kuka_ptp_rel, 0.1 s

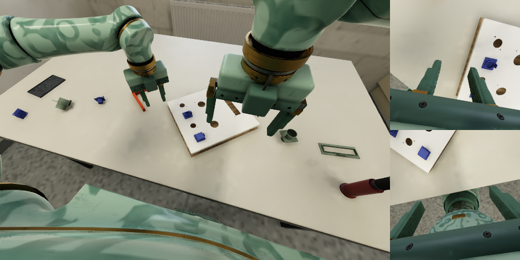R joints 115 18 -79 119 -112 120 -117, 348 -28 283, 0 0 -100, 0 -100 0, 110. L joints 103 54 -94 114 -124 105 67, 469 240 152, 1 0 -100, 64 -77 1, 46. Torso joints 252. Base. Head 15 58. Camera 169 18 512, 51 14 -85, 26 -97 0

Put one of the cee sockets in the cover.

R: PTP_REL {A1 0.01, A2 0.09, A3 0.11, A4 0.24, A5 0.03, A6 0.02, A7 0.15}
L: PTP_REL {A1 0.06, A2 0.01, A3 0.02, A4 0.22, A5 -0.04, A6 0.08, A7 0.17}
SET_base({forward 9.2, left 10.0, turn_left 0.04})
